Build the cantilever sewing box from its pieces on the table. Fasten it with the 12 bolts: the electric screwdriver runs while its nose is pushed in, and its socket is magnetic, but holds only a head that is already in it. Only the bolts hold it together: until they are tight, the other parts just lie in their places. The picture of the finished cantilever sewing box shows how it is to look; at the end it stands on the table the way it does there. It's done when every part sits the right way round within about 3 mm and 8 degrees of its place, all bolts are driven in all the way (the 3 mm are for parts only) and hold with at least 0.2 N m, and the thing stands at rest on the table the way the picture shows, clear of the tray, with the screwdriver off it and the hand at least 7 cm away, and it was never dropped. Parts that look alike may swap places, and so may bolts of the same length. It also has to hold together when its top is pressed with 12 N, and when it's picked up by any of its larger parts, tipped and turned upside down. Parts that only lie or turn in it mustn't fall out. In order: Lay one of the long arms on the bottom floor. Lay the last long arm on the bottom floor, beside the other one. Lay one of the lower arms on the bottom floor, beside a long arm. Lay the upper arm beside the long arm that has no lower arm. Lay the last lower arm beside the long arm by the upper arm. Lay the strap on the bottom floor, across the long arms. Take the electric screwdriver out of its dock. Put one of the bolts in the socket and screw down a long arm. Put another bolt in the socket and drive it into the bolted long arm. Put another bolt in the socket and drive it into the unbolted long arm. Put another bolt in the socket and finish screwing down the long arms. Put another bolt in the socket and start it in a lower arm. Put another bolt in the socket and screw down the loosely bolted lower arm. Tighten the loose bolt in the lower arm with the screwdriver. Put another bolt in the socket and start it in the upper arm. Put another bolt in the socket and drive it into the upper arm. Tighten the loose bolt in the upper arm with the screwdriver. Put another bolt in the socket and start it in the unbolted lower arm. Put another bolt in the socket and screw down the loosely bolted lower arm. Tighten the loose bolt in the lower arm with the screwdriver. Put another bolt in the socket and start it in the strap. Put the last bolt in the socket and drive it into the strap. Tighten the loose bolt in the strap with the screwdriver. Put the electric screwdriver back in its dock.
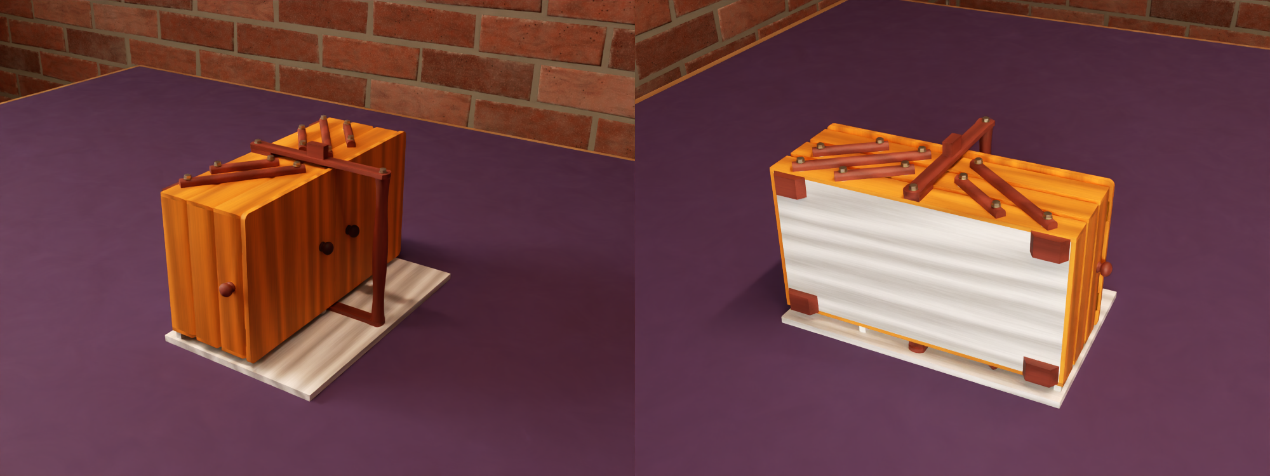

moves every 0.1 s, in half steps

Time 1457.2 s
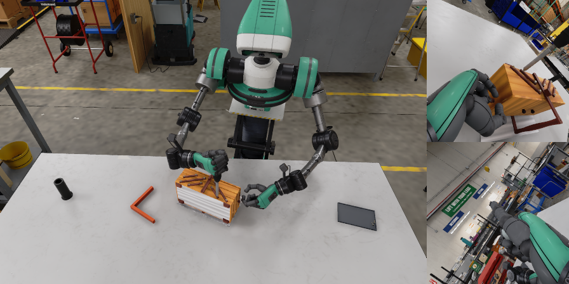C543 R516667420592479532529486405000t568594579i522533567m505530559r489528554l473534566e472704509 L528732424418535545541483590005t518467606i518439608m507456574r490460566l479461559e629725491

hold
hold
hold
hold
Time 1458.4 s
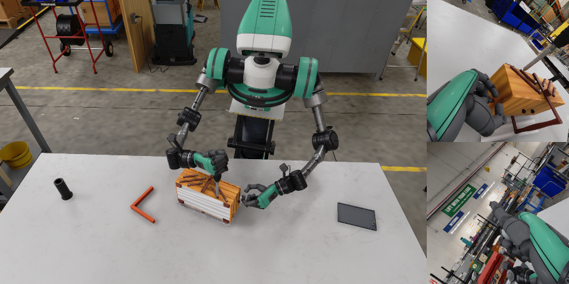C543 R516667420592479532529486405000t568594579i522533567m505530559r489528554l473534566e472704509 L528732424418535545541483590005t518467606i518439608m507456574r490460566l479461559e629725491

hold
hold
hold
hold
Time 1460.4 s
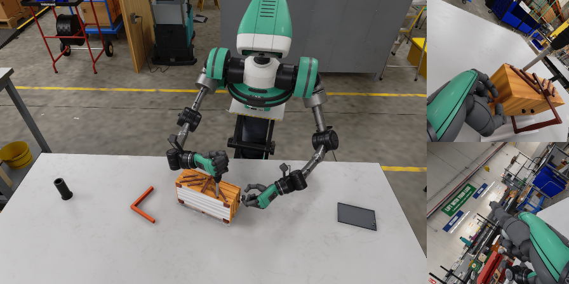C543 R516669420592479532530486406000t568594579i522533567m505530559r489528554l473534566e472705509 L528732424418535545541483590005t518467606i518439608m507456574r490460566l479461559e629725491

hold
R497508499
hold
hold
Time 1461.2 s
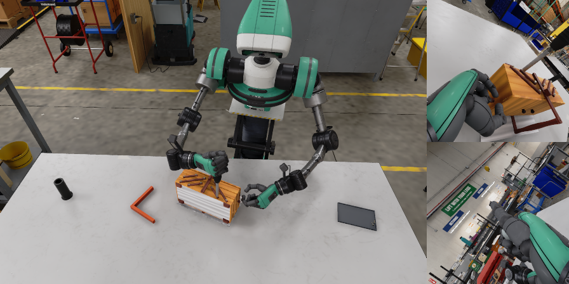C543 R516669420592479532530486406000t568594579i522533567m505530559r489528554l473534566e472705509 L528732424418535545541483590005t518467606i518439608m507456574r490460566l479461559e629725491

hold
hold
R499508498
hold
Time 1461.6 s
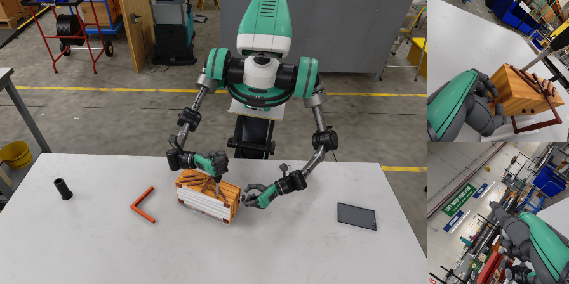C543 R516669420592479532530486406000t568594579i522533567m505530559r489528554l473534566e472705509 L528732424418535545541483590005t518467606i518439608m507456574r490460566l479461559e629725491

hold
hold
hold
hold
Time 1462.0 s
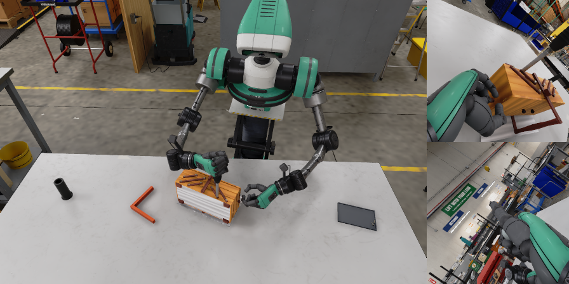C543 R516669420592479532530486406000t568594579i522533567m505530559r489528554l473534566e472705509 L528732424418535545541483590005t518467606i518439608m507456574r490460566l479461559e629725491

hold
R499508498
hold
hold
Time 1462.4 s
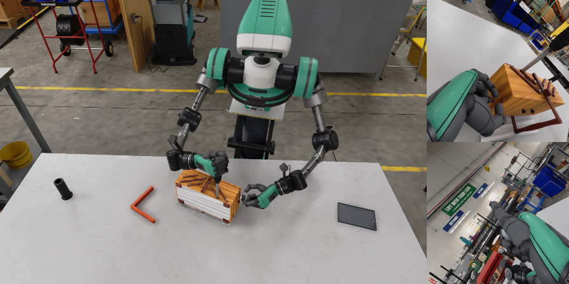C543 R516669420592479532530486406000t568594579i522533567m505530559r489528554l473534566e472705509 L528732424418535545541483590005t518467606i518439608m507456574r490460566l479461559e629725491

hold
hold
hold
hold
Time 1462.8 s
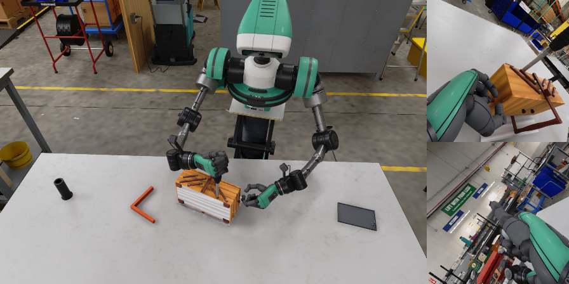C543 R516669420592479532530486406000t568594579i522533567m505530559r489528554l473534566e472705509 L528732424418535545541483590005t518467606i518439608m507456574r490460566l479461559e629725491

R499508498
hold
R499508498
R499508498502500499500
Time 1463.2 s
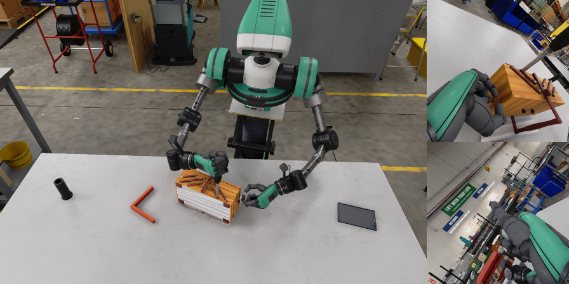C543 R516670420592480532530486406000t568594579i522533567m505530559r489528554l473534566e472705509 L528732424418535545541483590005t518467606i518439608m507456574r490460566l479461559e629725491

hold
hold
hold
hold
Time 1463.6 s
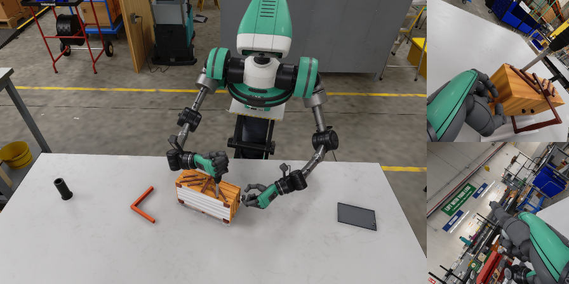C543 R516670420593480532530486406000t568594579i522533567m505530559r489528554l473534566e472705509 L528732424418535545541483590005t518467606i518439608m507456574r490460566l479461559e629725491

hold
hold
hold
hold
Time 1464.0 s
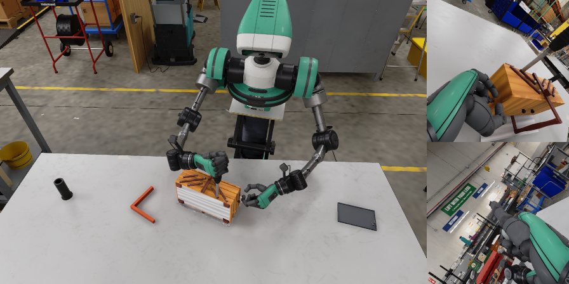C543 R516670420593480532530486406000t568594579i522533567m505530559r489528554l473534566e472705509 L528732424418535545541483590005t518467606i518439608m507456574r490460566l479461559e629725491

hold
hold
hold
hold
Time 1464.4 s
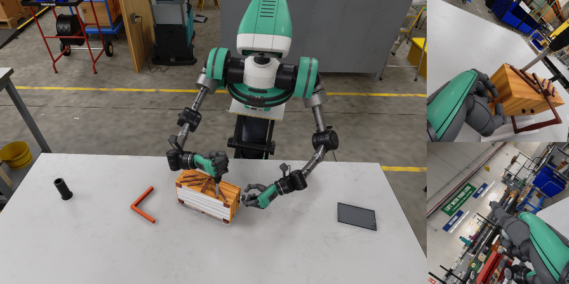C543 R516670420592480532530486406000t568594579i522533567m505530559r489528554l473534566e472705509 L528732424418535545541483590005t518467606i518439608m507456574r490460566l479461559e629725491

hold
hold
hold
hold
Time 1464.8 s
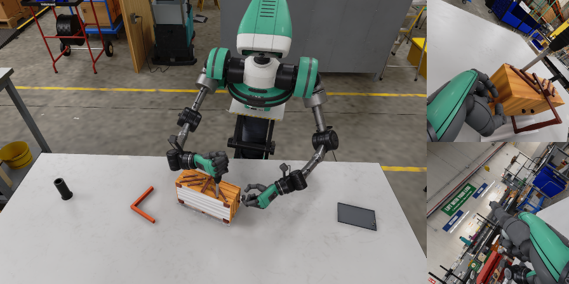C543 R516670420592480532530486406000t568594579i522533567m505530559r489528554l473534566e472705509 L528732424418535545541483590005t518467606i518439608m507456574r490460566l479461559e629725491

hold
hold
hold
hold
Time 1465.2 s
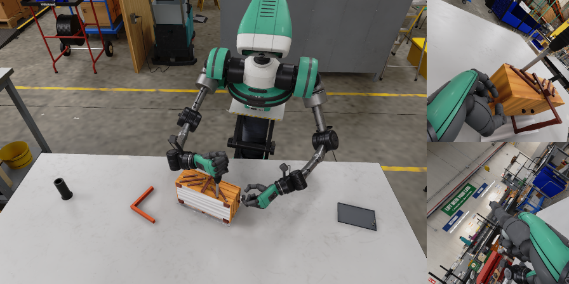C543 R516670420592480532530486406000t568594579i522533567m505530559r489528554l473534566e472705509 L528732424418535545541483590005t518467606i518439608m507456574r490460566l479461559e629725491

hold
hold
hold
hold
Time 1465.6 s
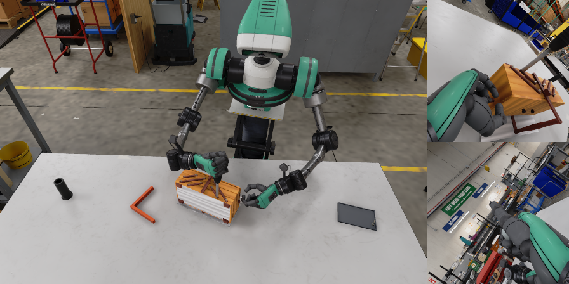C543 R516670420592480532530486406000t568594579i522533567m505530559r489528554l473534566e472705509 L528732424418535545541483590005t518467606i518439608m507456574r490460566l479461559e629725491

hold
hold
hold
hold
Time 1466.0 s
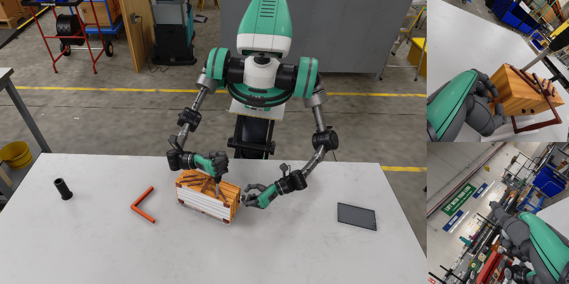C543 R516670420592480532530486406000t568594579i522533567m505530559r489528554l473534566e472705509 L528732424418535545541483590005t518467606i518439608m507456574r490460566l479461559e629725491

hold
hold
hold
hold
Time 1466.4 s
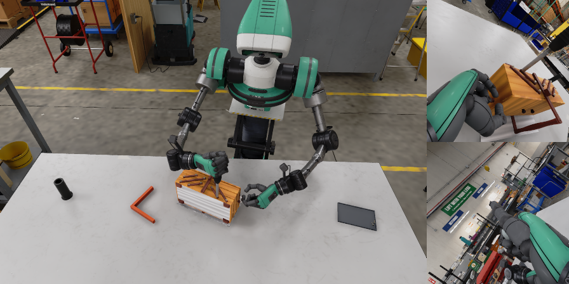C543 R516670420592480532530486406000t568594579i522533567m505530559r489528554l473534566e472705509 L528732424418535545541483590005t518467606i518439608m507456574r490460566l479461559e629725491

hold
hold
hold
hold
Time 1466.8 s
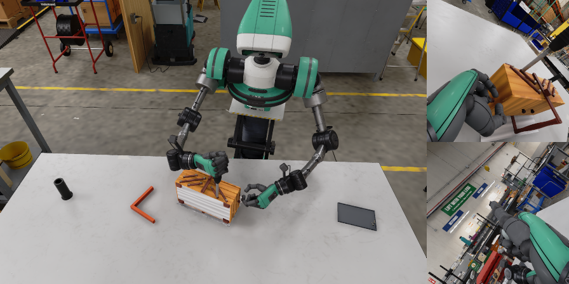C543 R516670420592480532530486406000t568594579i522533567m505530559r489528554l473534566e472705509 L528732424418535545541483590005t518467606i518439608m507456574r490460566l479461559e629725491

hold
hold
hold
hold
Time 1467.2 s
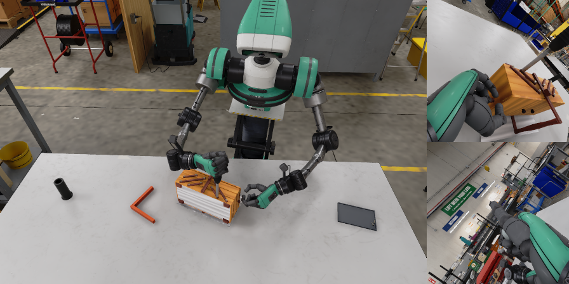C543 R516670420592480532530486406000t568594579i522533567m505530559r489528554l473534566e472705509 L528732424418535545541483590005t518467606i518439608m507456574r490460566l479461559e629725491

hold
hold
hold
hold
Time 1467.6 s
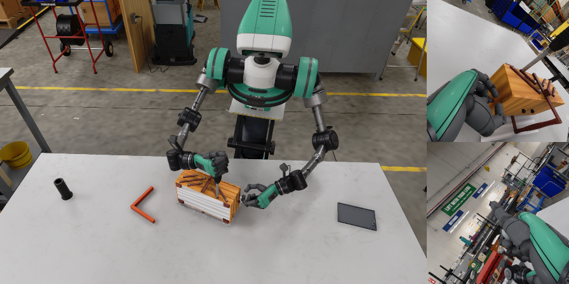C543 R516670420592480532530486406000t568594579i522533567m505530559r489528554l473534566e472705509 L528732424418535545541483590005t518467606i518439608m507456574r490460566l479461559e629725491

hold
hold
hold
hold
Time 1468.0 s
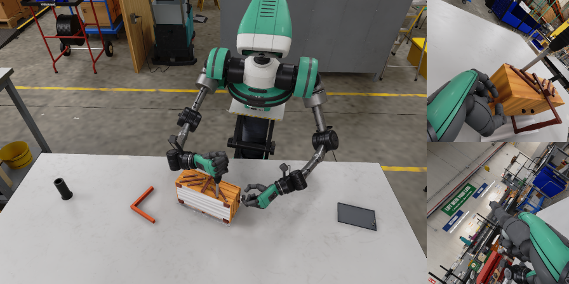C543 R516670420593480532530486406000t568594579i522533567m505530559r489528554l473534566e472705509 L528732424418535545541483590005t518467606i518439608m507456574r490460566l479461559e629725491

hold
hold
hold
hold
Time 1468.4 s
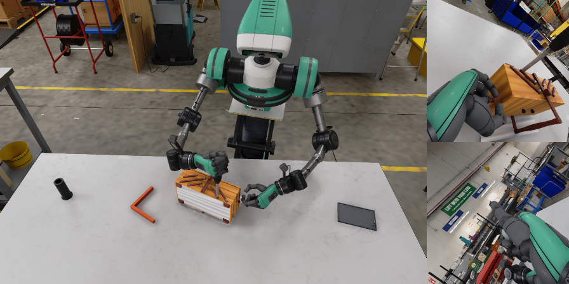C543 R516670420593480532530486406000t568594579i522533567m505530559r489528554l473534566e472705509 L528732424418535545541483590005t518467606i518439608m507456574r490460566l479461559e629725491

hold
hold
hold
hold
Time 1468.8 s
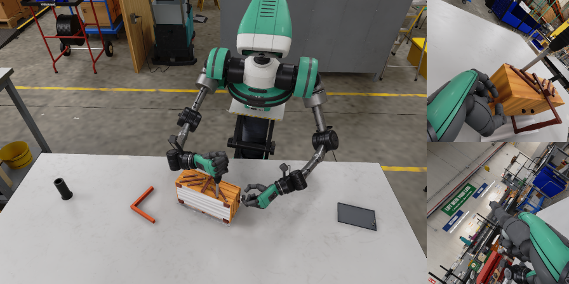C543 R516670420593480532530486406000t568594579i522533567m505530559r489528554l473534566e472705509 L528732424418535545541483590005t518467606i518439608m507456574r490460566l479461559e629725491

hold
hold
hold
hold
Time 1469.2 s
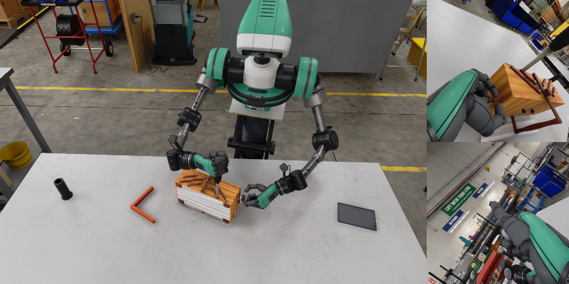C543 R516670420593480532530486406000t568594579i522533567m505530559r489528554l473534566e472705509 L528732424418535545541483590005t518467606i518439608m507456574r490460566l479461559e629725491

hold
hold
hold
hold
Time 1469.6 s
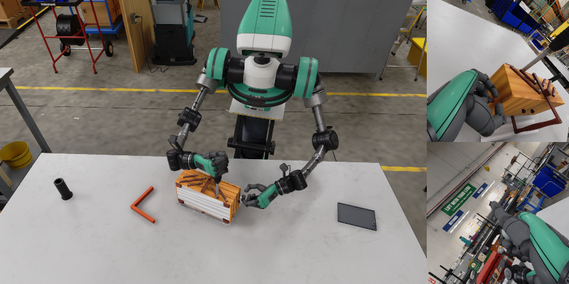C543 R516670420592480532530486406000t568594579i522533567m505530559r489528554l473534566e472705509 L528732424418535545541483590005t518467606i518439608m507456574r490460566l479461559e629725491

hold
hold
hold
hold
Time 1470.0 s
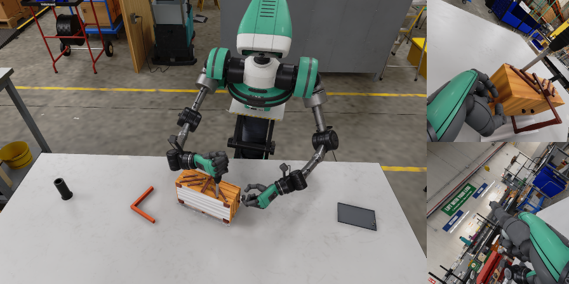C543 R516670420592480532530486406000t568594579i522533567m505530559r489528554l473534566e472705509 L528732424418535545541483590005t518467606i518439608m507456574r490460566l479461559e629725491

hold
hold
hold
hold
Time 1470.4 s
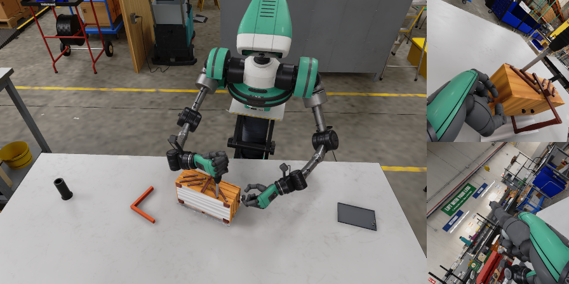C543 R516670420593480532530486406000t568594579i522533567m505530559r489528554l473534566e472705509 L528732424418535545541483590005t518467606i518439608m507456574r490460566l479461559e629725491

hold
hold
hold
hold
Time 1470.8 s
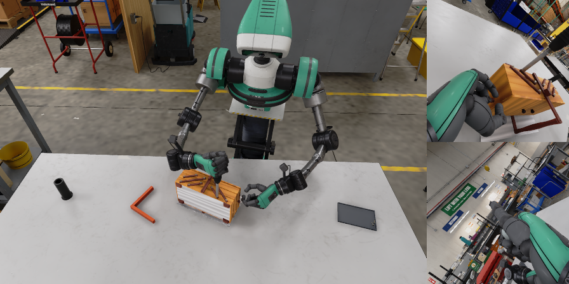C543 R516670420592480532530486406000t568594579i522533567m505530559r489528554l473534566e472705509 L528732424418535545541483590005t518467606i518439608m507456574r490460566l479461559e629725491

hold
hold
hold
hold
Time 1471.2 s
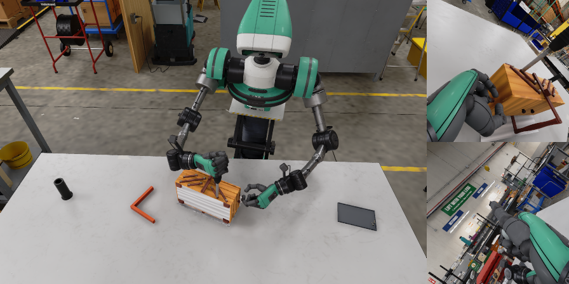C543 R516670420593480532530486406000t568594579i522533567m505530559r489528554l473534566e472705509 L528732424418535545541483590005t518467606i518439608m507456574r490460566l479461559e629725491

hold
hold
hold
hold
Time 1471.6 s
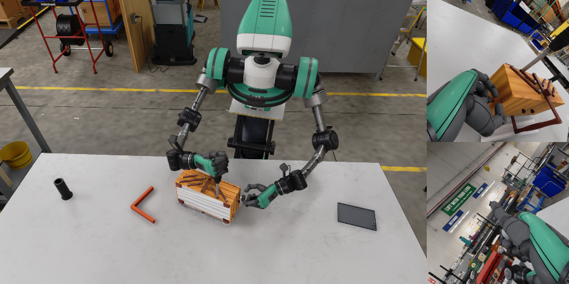C543 R516670420593480532530486406000t568594579i522533567m505530559r489528554l473534566e472705509 L528732424418535545541483590005t518467606i518439608m507456574r490460566l479461559e629725491

hold
hold
hold
hold
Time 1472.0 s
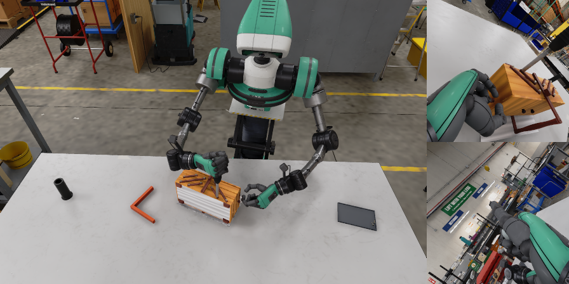C543 R516670420593480532530486406000t568594579i522533567m505530559r489528554l473534566e472705509 L528732424418535545541483590005t518467606i518439608m507456574r490460566l479461559e629725491

hold
hold
hold
hold
